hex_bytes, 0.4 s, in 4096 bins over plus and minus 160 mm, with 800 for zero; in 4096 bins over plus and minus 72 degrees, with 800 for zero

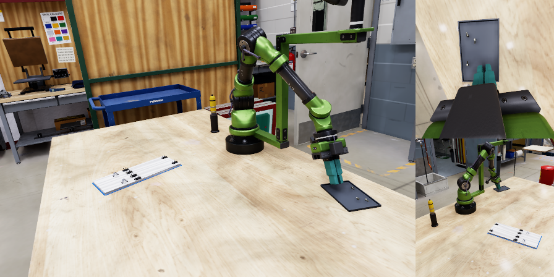R 359 441 779, 12 91 -40, -96 0 -29, 6. Camera 473, -3 33 94, 100 8 0

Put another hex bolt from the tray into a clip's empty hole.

7ED8367F16297F9BE8F4B
